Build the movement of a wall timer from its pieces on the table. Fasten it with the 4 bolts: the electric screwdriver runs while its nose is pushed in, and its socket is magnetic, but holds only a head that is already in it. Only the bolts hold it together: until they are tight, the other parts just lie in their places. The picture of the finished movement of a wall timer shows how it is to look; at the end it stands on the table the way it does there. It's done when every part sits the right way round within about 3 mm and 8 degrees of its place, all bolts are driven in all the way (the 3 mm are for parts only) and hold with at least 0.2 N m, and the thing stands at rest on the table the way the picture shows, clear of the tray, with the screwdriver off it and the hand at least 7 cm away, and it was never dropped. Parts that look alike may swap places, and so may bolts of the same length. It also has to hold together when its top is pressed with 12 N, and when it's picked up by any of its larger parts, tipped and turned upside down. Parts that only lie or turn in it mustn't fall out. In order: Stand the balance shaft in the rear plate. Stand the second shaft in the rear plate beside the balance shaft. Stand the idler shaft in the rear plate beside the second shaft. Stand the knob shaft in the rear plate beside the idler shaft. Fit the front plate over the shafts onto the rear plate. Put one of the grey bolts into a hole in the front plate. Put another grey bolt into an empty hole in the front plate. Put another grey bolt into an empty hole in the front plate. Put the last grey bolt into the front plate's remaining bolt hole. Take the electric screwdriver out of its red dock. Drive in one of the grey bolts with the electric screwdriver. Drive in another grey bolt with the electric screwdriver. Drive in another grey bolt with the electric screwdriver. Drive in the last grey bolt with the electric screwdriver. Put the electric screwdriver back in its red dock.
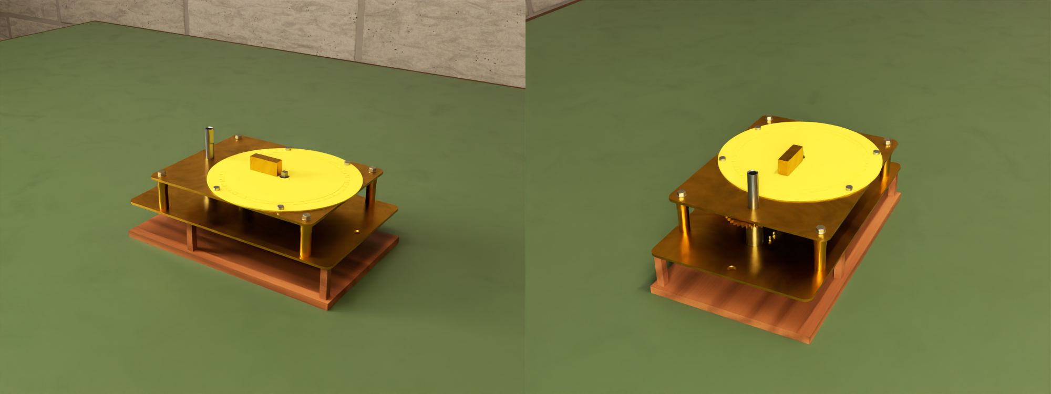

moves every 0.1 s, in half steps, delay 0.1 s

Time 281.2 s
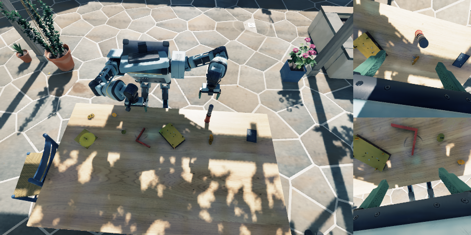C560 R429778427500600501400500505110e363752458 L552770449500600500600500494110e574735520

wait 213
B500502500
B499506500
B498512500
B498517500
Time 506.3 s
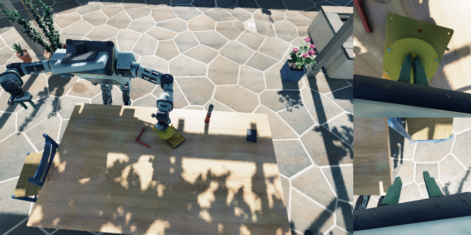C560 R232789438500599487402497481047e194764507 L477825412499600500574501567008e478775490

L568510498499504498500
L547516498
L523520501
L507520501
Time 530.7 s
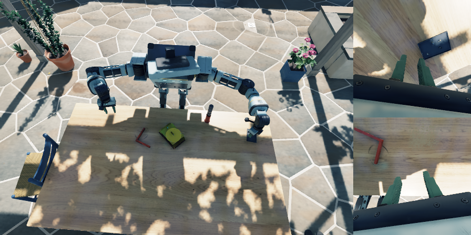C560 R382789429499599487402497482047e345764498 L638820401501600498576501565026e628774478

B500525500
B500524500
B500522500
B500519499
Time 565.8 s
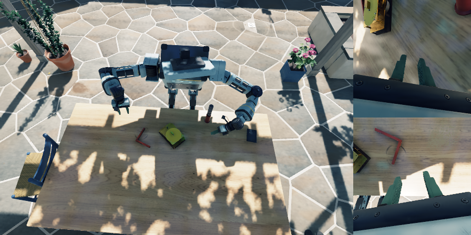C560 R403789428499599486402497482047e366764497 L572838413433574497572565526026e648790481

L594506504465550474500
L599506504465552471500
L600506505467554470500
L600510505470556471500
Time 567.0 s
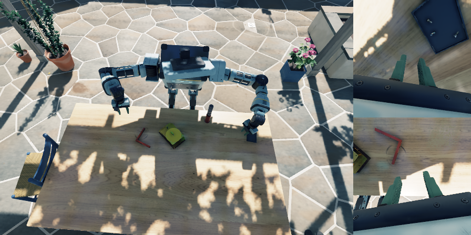C560 R403789428499599486402497482047e366764497 L636843417488599499541504409026e654775493

L562518504499538482500
L540524502499524489500
L522526499499514494500
L511520499
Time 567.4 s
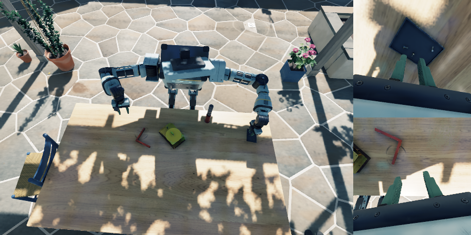C560 R403789428499599487402497482047e366764497 L648847418499600500516500401026e654776493

L502514499499502498500
hold
hold
L500500500
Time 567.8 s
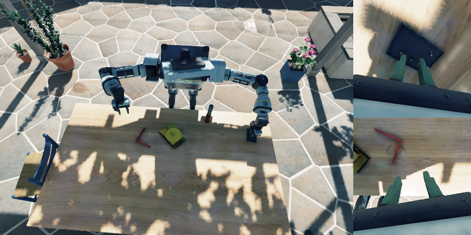C560 R403789428499599487402497482047e366764497 L649850418500600499515499401026e654777493

hold
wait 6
L500502500500500500485
L500504500500502500500
L503508501
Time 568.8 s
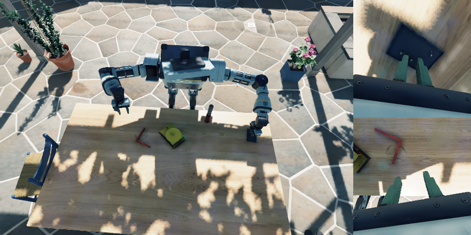C560 R403789428499599487402497482047e366764497 L649850418500600499514499401011e654777493

L502510499500504500500
L502512499
L502510499502504499500
L502508499
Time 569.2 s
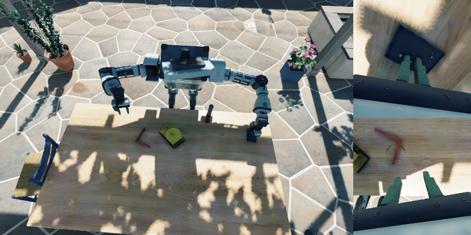C560 R403789428499599487402497482047e366764497 L649852418500600500512500401011e654778492

L499504498500502500500
hold
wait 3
L500502500
L500506500
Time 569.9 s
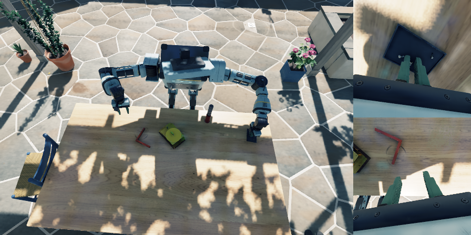C560 R403789428499599487402497482047e366764497 L649853417500600500511500401011e654779492

L500508500
L500506500
L500504500
L500504500
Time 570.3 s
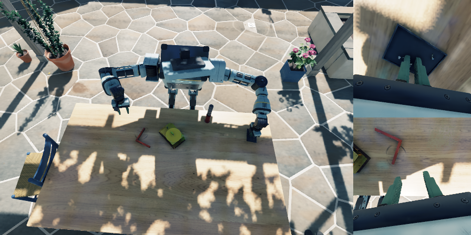C560 R403789428499599487402497482047e366764497 L649854417500600500511500401011e654779492

hold
L500502500
L500504500
hold
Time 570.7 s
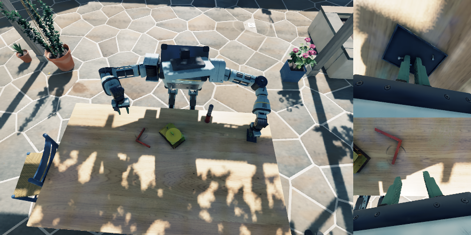C560 R403789428499599487402497482047e366764497 L649855417500600500511500401011e653779492

hold
L500500500
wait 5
L500500500500500500489
hold
hold
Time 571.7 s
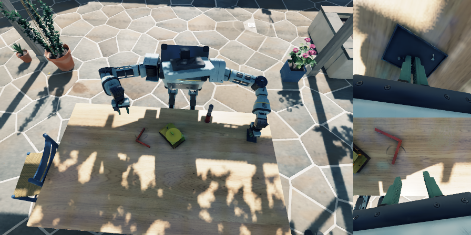C560 R403789428499599487402497482047e366764497 L649855417500600500511500401006e653779492

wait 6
L500496500
L501486502
L500472500
L497458499
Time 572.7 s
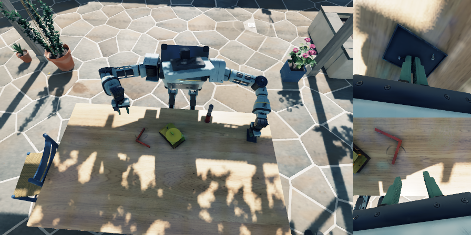C560 R403789428499599487402497482047e366764497 L649853418500600500511500401006e654778492

L497454499
L500460500
L501474502
L501488502
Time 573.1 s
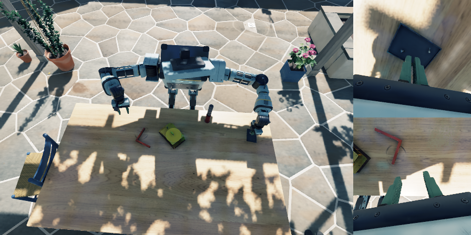C560 R403789428499599487402497482047e366764497 L649844418500600500511500401006e654775493

hold
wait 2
B499500500
B491500500
B477501501
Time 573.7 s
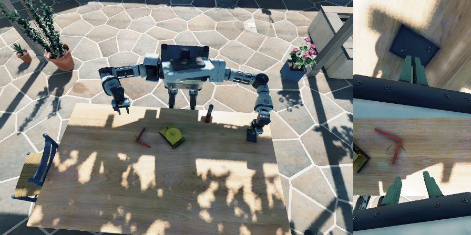C560 R403789428499599487402497482047e366764498 L649843418500600500511500401006e654775495

B462501502
B451502503
B443502503
B440502503
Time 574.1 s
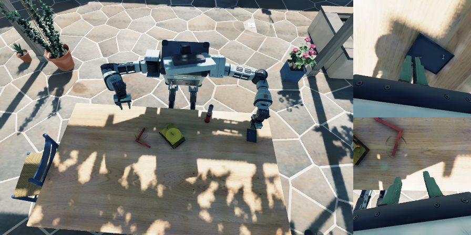C560 R405789444500599487402497482047e368764517 L652843436500600500511500401006e657775515

B442502503
B449502502
B459501502
B472501501
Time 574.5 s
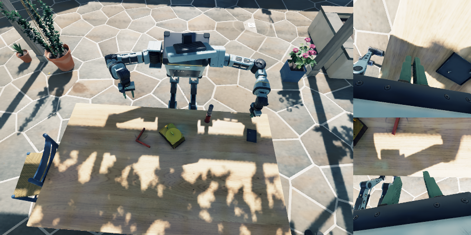C560 R408789468500599486402497481047e371764538 L655843461500600500512500401006e659775539

B487500501
hold
hold
hold
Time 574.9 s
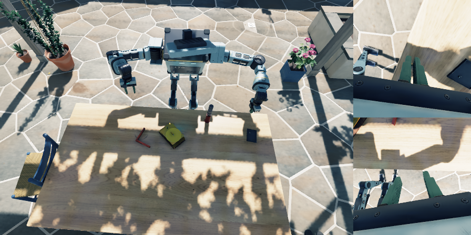C560 R409789473500599486402497481047e371764541 L655843466500600500512500401006e659775542

hold
hold
hold
hold
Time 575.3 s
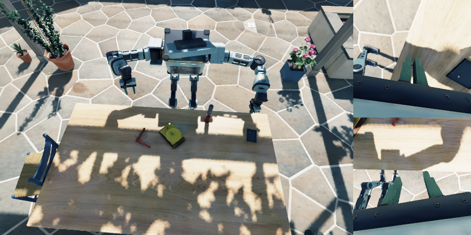C560 R409789472500599486402497481047e371764541 L655843466500600500512500401006e659775542

hold
L500500500
L500500500
hold
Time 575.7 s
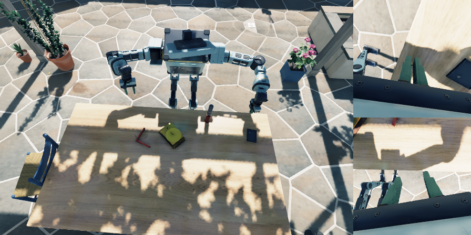C560 R409789472500599487402497481047e371764541 L655843466500600500512500401006e659775542

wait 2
L498496501
L496486500500502500500
L490472499498504501500
L479452496494506501500
L468436495494510501500
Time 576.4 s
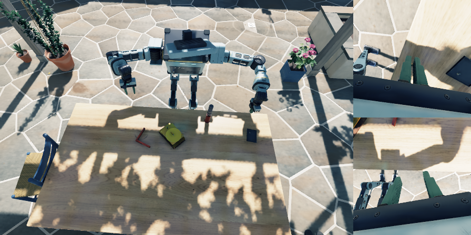C560 R409789472500599487402497481047e371764541 L654839466500600499510499401006e660773543

L459424493492512502500
L450420489490516503500
L447420488489518501500
L446424489488518502500
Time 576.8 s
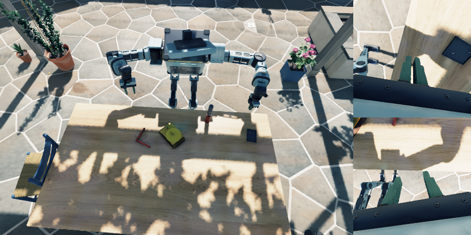C560 R409789472500599487402497481047e371764541 L644823464498600492500492400006e660770544

L441426490488520502500
L437428490487520501500
L433430487485520502500
L433434487485522502500
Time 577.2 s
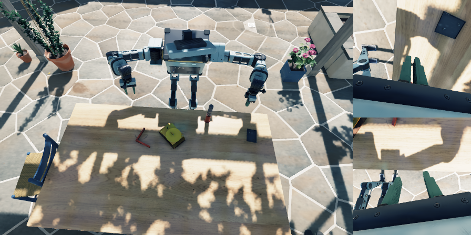C560 R409789472500599487402497481047e371764541 L632807462496598482486482403006e659771541

L435438486487522501500
L435442486486520499500
L428444486483522498500e482520448
L423444486482524496500
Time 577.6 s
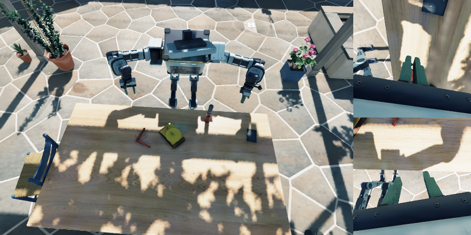C560 R409789472500599487402497481047e371764541 L617793459493596472471471409006e656777531

L419446486482524496500e475508440
L419452486480524497500e477494444
L419456486479526496500e480482452
L418460485478526494500
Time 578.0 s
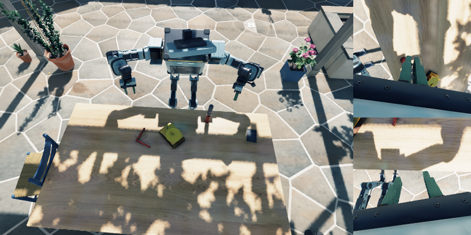C560 R409790472500599487402497481047e371765541 L600783456490591461454461420006e651776519

L415458479478524494500e466484444
L415468479480522493500e467478445
L416468481479522491500
L420476485479524491500
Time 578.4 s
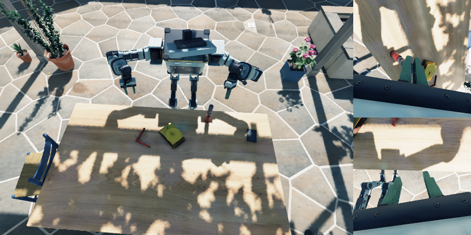C560 R409790472500599487402497481047e371765541 L582775452487585449439453437006e644773506

L420478485477524492500
L421488487479522491500
L419494486478520490500
L415500488477520488500
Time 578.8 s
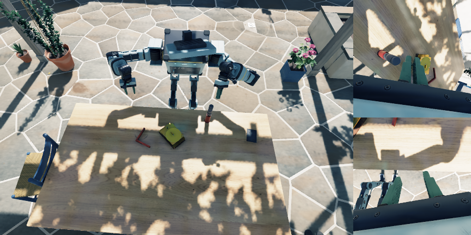C560 R409789472500599486402497481047e371765541 L565770448483577439426449456006e634772495

L413504489477520488500
L413508489477518488500
L414512487477518488500
L418516485476518486500
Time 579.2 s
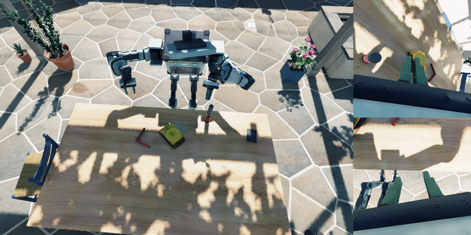C560 R409789472500599487402497481047e371765541 L546772446481567429416451476006e622772486

L420522485478518485500
L419528486478516485500
L417536487478516485500
L417542487477516483500
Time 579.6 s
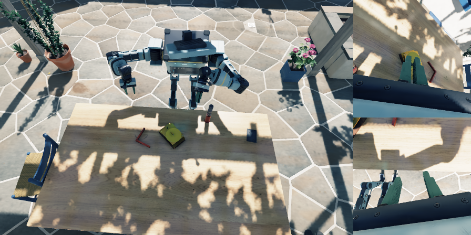C560 R409789472500599487402497481047e371765541 L528777442478557421409459495006e610775480

L420544485477514483500
L421548487477514483500
L423554491478512485500
L429558492478510485500
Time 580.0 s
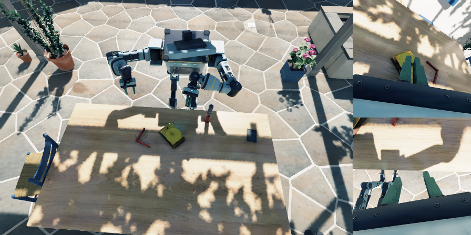C560 R409789472500599487402497481047e371765541 L511787439476546414405471511006e597779476

L438556492480510486500e450534496
L442558491483508487500
L440564492483508487500
L438572492481508488500
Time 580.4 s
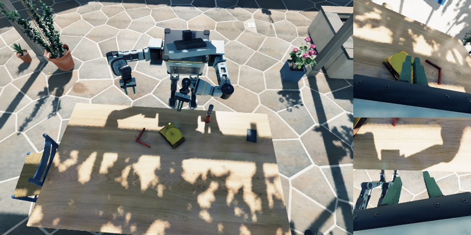C560 R409789472500599486402497481047e371764541 L497799437475536410403484520006e585786475

L441576490481506488500
L448576490484506488500
L456576495487504489500
L467574498491502492500
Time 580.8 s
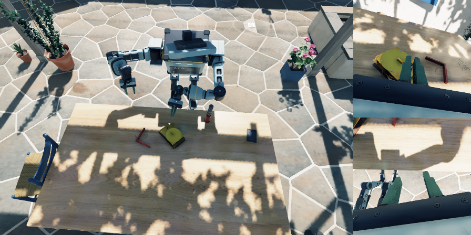C560 R409789472500599487402497481047e371764541 L485815435474527407403496526006e574793477

L480568502494502494500
L492558502
L497544499
L498530497e496508505
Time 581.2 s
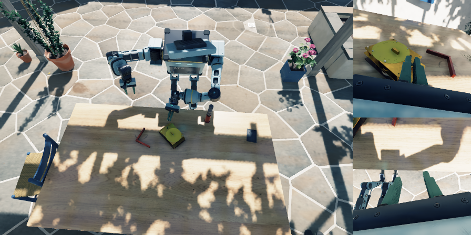C560 R409789472500599487402497481047e371764541 L481829435474524407404500527006e570800479

L501520497
L500512500
hold
hold
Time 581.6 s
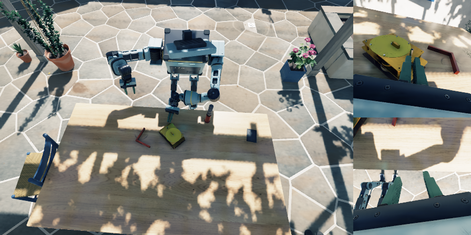C560 R409789472500599487402497481047e371764541 L481833435474525407404500527006e569801479

L502500499
hold
L500500500
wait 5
L502500499
L505500497
